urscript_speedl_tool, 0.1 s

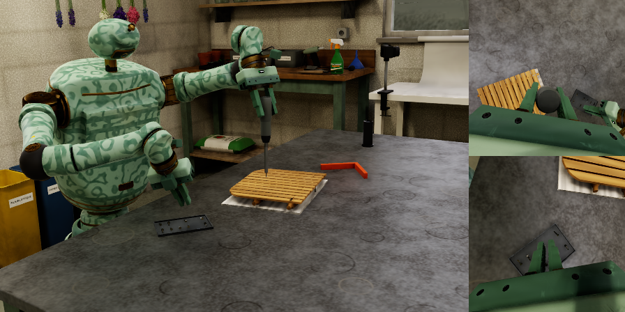R -156 487 1340, 28 90 33, 96 -24 -16, 8. L 79 265 1415, 22 91 -35, -84 -1 -54, 34. Base. Camera 1314, -1 26 96, 100 4 0

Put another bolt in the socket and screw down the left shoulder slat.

speedl(in_tool([-0.061, -0.104, 0.028, 0.65, -0.78, -0.56]), a=5) # right
rq_move(241) # right
speedl(in_tool([0.041, -0.150, 0.144, 0.09, 0.02, -0.27]), a=5) # left
rq_move(199) # left
set_base([0.000, 0.000, 0.00])
